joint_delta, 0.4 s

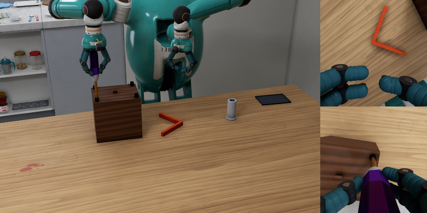R joints 85 84 -63 90 -81 100 -72, 458 -414 1073, -2 -4 -100, 15 -99 4, 21, tips 0 -19 145, 12 18 146, -12 20 146. L joints 113 28 -87 86 -72 80 -51, 421 -59 1014, 0 0 -100, -64 -77 0, 11, tips 0 15 129, 12 -14 130, -12 -14 130. Torso joints 483. Base. Camera 1937 -558 1650, -86 23 -45, 26 96 -1

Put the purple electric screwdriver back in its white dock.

R497500499501500497499485t500526486i500479492m500477491 L501499500499500501499499t500500500i500500500m500500500
